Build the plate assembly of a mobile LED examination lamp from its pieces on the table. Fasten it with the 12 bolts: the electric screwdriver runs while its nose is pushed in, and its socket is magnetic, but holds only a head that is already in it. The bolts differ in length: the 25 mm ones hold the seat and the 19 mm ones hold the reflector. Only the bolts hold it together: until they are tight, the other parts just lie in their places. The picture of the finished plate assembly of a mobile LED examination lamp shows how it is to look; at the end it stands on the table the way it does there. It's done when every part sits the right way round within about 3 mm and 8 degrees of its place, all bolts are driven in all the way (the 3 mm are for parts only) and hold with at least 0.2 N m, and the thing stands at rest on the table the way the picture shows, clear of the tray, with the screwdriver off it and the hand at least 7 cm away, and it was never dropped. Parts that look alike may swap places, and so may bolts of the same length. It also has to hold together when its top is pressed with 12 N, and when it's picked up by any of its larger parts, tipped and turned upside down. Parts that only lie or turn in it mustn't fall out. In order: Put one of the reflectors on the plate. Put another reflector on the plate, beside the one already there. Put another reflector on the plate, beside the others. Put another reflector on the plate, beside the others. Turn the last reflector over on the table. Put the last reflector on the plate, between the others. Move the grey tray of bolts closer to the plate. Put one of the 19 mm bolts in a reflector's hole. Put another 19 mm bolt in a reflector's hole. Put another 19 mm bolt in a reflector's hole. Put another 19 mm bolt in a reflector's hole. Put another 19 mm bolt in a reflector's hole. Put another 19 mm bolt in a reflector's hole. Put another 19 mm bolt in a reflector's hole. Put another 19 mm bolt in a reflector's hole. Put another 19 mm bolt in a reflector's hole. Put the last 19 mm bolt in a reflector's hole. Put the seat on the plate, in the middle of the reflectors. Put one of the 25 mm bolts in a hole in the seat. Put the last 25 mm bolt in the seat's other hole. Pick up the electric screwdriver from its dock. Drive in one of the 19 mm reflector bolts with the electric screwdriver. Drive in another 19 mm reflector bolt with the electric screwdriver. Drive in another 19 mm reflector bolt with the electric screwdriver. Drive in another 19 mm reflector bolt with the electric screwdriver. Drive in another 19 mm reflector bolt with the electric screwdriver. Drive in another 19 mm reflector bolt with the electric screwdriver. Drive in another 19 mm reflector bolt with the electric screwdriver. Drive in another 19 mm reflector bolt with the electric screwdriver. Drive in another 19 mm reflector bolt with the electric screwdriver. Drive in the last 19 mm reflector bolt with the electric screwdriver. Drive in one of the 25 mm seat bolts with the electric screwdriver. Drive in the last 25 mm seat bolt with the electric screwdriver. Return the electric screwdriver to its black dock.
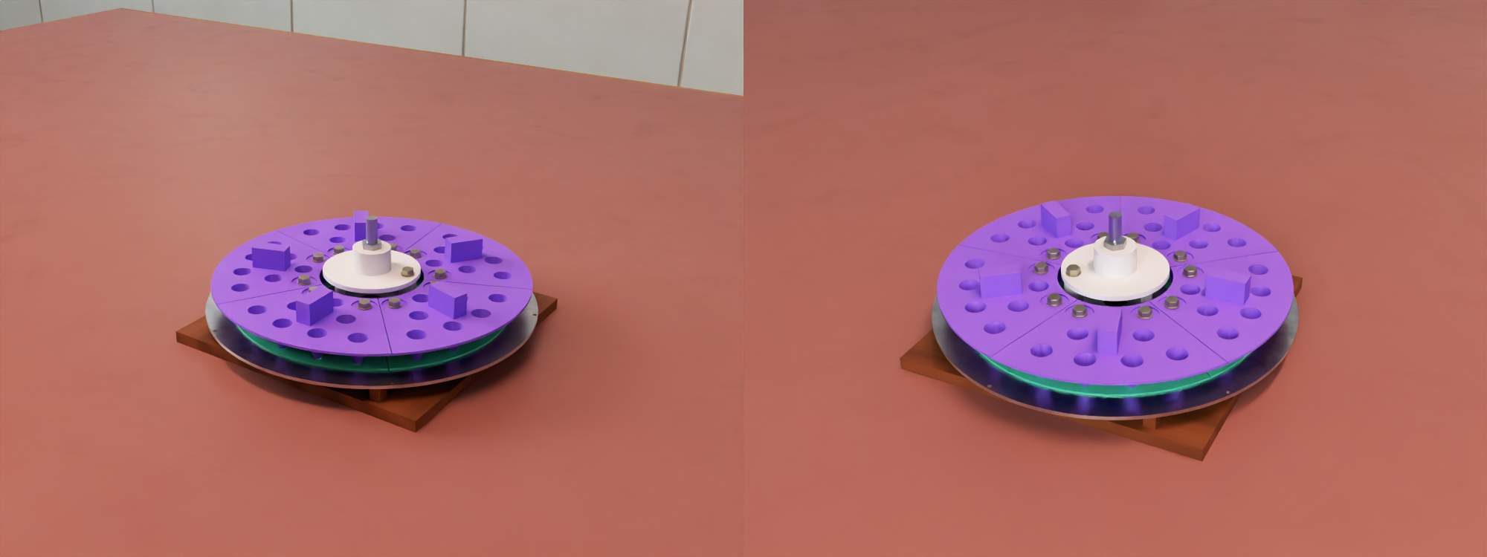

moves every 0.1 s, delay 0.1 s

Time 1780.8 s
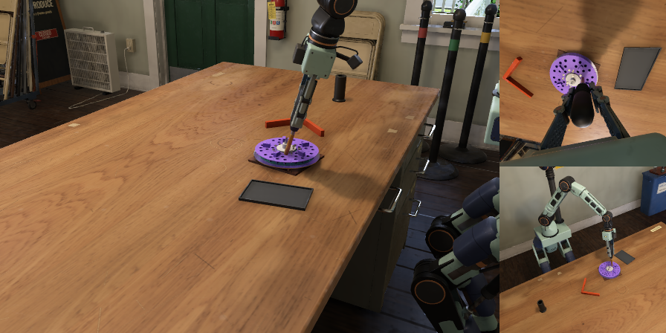C525 R529588520474594524494523403032e617470513

R508504492506500506500
R505503496503500503500
R503500498
R501497499
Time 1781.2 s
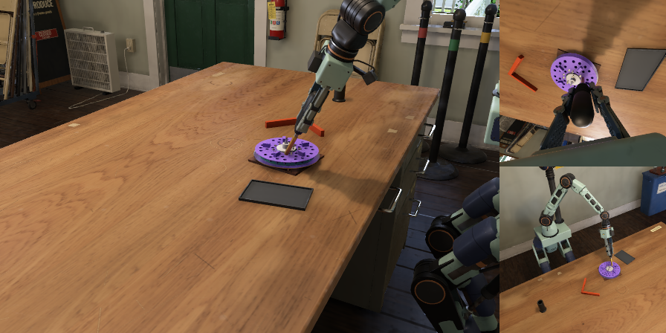C525 R531589518468590530492529405032e621470507

R501493499
R497489503496500495500
R491486509492501491500
R488489513489500488500
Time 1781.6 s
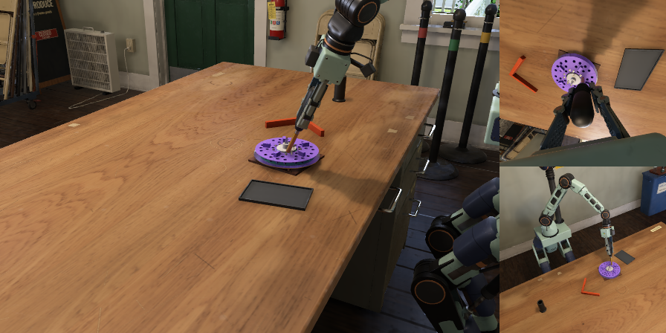C525 R529585520478595522494522403032e619469513

R488493514488500488500
R488495514488500488500
R489496514488500488500
R491498512490499491500
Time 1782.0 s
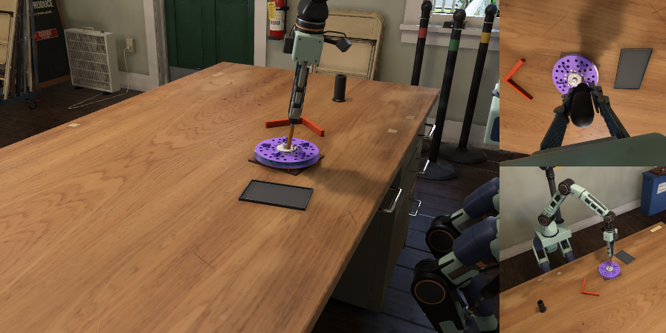C525 R525583525494600507496507400032e608475526

R494499508493499494500
R497499504497500497500
hold
hold
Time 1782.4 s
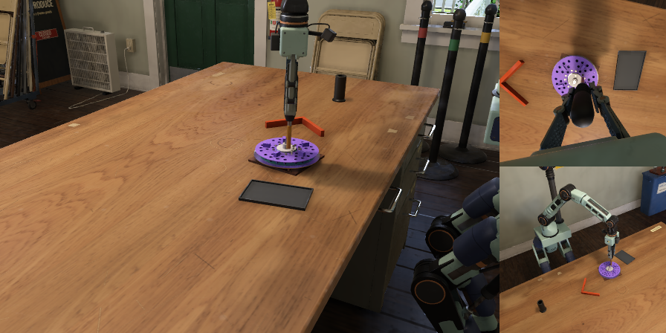C525 R523583527500600501497501400032e604478530

hold
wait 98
R501499499
R503500499
R505500498
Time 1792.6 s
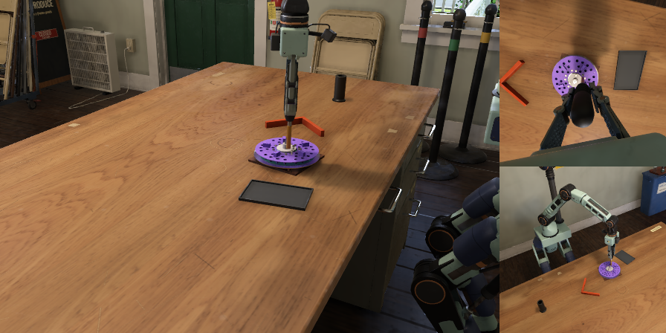C525 R524583527500600501497501400032e604478529

R506499497
R504500497
R502501499
R500501500
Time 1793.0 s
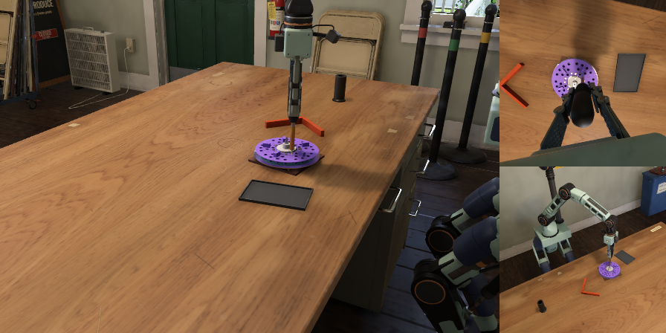C525 R525583526500600501497501400032e605477529

R500501500
hold
hold
hold
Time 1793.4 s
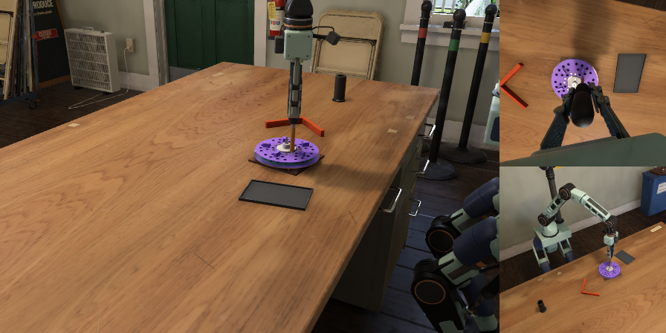C525 R525584526500600501497501400032e605477529

R500500500
hold
R500501500
hold
